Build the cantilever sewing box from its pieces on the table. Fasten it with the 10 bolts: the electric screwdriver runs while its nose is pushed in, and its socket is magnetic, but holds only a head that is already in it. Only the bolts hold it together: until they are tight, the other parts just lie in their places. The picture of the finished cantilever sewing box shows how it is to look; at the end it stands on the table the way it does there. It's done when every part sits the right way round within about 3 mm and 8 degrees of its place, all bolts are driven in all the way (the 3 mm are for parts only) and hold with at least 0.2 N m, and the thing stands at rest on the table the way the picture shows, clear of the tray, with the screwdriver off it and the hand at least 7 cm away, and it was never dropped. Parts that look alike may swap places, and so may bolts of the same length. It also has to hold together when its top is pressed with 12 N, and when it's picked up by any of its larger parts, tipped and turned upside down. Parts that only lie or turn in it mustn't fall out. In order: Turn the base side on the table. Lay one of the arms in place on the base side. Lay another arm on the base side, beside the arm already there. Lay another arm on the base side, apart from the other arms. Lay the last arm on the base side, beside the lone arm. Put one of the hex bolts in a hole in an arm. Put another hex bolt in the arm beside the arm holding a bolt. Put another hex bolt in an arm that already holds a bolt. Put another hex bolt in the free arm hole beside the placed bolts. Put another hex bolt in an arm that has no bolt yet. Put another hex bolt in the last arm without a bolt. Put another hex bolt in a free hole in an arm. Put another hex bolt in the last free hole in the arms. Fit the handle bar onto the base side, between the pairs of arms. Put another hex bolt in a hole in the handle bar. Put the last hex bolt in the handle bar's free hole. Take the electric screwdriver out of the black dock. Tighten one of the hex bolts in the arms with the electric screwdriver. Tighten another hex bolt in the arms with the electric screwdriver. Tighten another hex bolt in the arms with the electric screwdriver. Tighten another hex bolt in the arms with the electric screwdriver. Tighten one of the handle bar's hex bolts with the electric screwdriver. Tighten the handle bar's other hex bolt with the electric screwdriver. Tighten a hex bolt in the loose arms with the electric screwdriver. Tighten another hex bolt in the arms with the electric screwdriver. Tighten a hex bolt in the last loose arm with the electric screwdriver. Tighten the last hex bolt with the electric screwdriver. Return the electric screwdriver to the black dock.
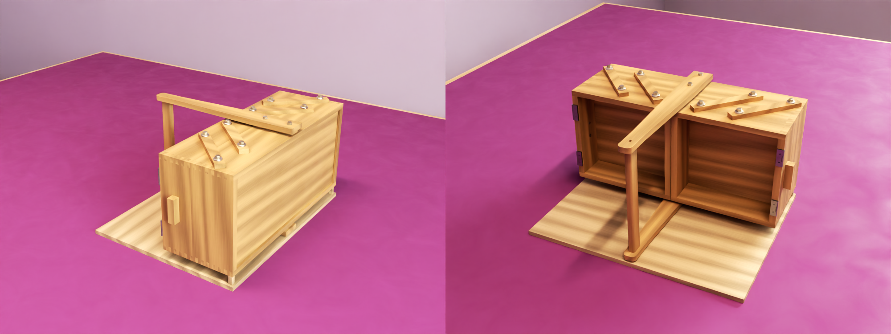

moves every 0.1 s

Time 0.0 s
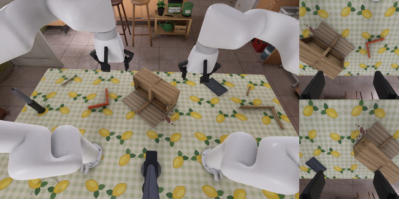C557 R550617357500600500400500504089e613563272 L462607362500600500400500504089e391562285

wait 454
L498501501500499500500
L496503502500498500500
L488507506500493500500
L479511509500488500500
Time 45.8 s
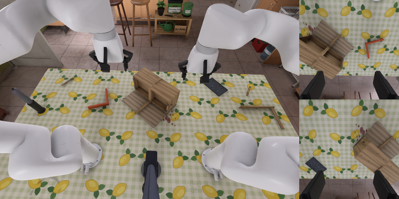C557 R550617357500600500400500504089e613563272 L460608363500600500400500500089e391562285

L468516514500482500500
L461520517500478500500
L459522518500477500500
L459524518500476500460
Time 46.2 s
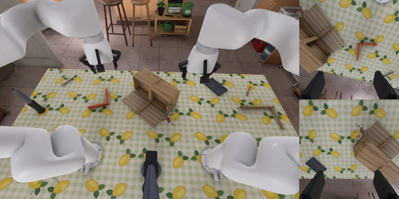C557 R550617357500600500400500504089e613563272 L445616370500600500404500471089e389563280

R498501500 L458524517500476500460
R495502500500501500500 L457523516501476500460
R487506500500503500500 L457521517501476500500
R478510500500506500500 L458521519500476500460
